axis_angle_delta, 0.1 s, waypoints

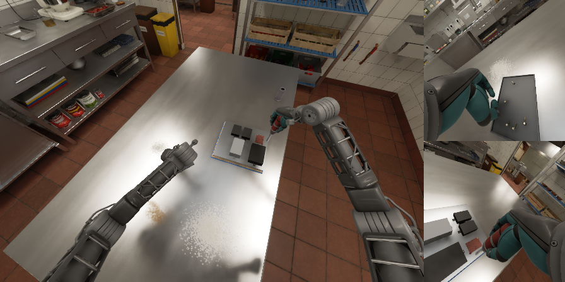R 632 -297 952, -3 1 -100, 98 20 -3, 27, tips 15 24 124, 23 65 125, 6 66 125, -10 43 55. L 526 197 794, 1 2 -100, -39 -92 -2, 1, tips 17 -35 106, 18 -59 108, 6 -43 74, -10 -40 66. Base. Head 0 58. Camera 228 0 1476, 52 0 -85, 0 -100 0

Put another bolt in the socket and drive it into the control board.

right position: 0.1 0.0 0.1; rotation: -0.18 -0.97 0.14 0.4; gripper: 1.2; thumb: 0.3 3.1 -1.1; index: -0.2 -1.4 -0.5; middle: 0.0 -1.5 -0.7; ring: 0.0 0.0 0.0
left position: 1.0 -0.4 -1.4; rotation: -0.29 0.13 -0.95 0.5; gripper: 0.2; thumb: 0.0 0.1 0.1; index: 0.0 0.0 0.0; middle: 0.0 0.0 0.0; ring: 0.0 0.0 0.0
head: -0.1 0.6
